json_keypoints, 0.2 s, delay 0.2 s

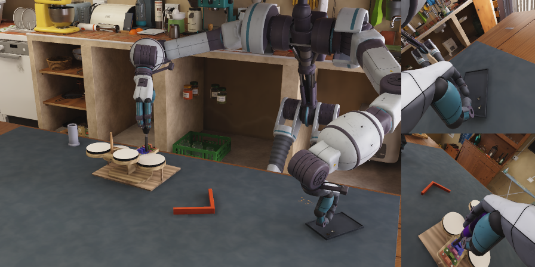R 642 -419 952, 1 1 -100, 94 34 1, 24, tips 21 37 152, 33 80 154, 9 82 154. L 770 281 789, -2 3 -100, 99 -11 -3, 0, tips 24 -45 133, 27 -72 135, 9 -54 93. Base. Camera 2017 472 1547, -84 -41 -37, -44 90 0
{"right": {"points": [640.7, -420.2, 1072.3, 620.7, -426.8, 952.1, 662.4, -411.8, 952.5], "thumb": [21.5, 36.7, 152.4], "index": [33.4, 80.5, 154.3], "middle": [9.0, 82.4, 153.6]}, "left": {"points": [772.5, 276.9, 909.1, 779.6, 279.9, 789.0, 759.7, 282.2, 789.5], "thumb": [24.0, -44.7, 132.9], "index": [27.1, -72.1, 135.2], "middle": [8.8, -54.3, 92.8]}, "base": [0.0, 0.0, 0.000]}

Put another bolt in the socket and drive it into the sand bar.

{"right": {"points": [643.2, -420.4, 1073.3, 629.8, -424.6, 953.3, 657.6, -414.6, 953.4], "thumb": [22.7, 64.6, 142.4], "index": [31.6, 70.5, 151.4], "middle": [8.7, 66.2, 146.5]}, "left": {"points": [772.6, 276.9, 909.2, 779.8, 280.0, 789.1, 759.8, 282.2, 789.6], "thumb": [24.0, -45.2, 133.0], "middle": [8.8, -54.4, 93.0]}, "base": [-0.1, 0.0, 0.000]}
